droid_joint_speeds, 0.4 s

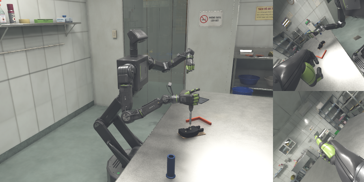R joints 7 20 -6 118 2 -27 106, 560 -193 268, 71 70 5, 69 -72 10, 0, tips 65 95 80, 22 40 72, 5 39 72, -11 37 70, -28 42 72. L joints 41 63 -12 100 115 -95 -48, 404 303 286, 4 -21 -98, -17 96 -21, 4, tips 18 -33 106, 18 -61 108, 7 -44 74, -10 -41 66, -21 -39 60. Torso joints 396. Base. Camera 695 -1679 749, -35 89 -30, 93 36 -2

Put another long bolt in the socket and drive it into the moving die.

[-0.03, 0.02, 0.00, 0.00, -0.02, 0.03, 0.03, 1.00, 0.000, 0.000, 0.000, 0.000, 0.000, 0.000, 0.000, 0.000, 0.000, 0.000, 0.000, 0.000, 0.000, 0.000, 0.000, 0.00, 0.00, 0.00, 0.00, 0.00, 0.00, 0.00, 0.96, 0.000, 0.000, 0.000, 0.000, 0.000, 0.000, 0.000, 0.000, 0.000, 0.000, 0.000, 0.000, 0.000, 0.000, 0.000, -0.001, 0.000, 0.000, 0.000]
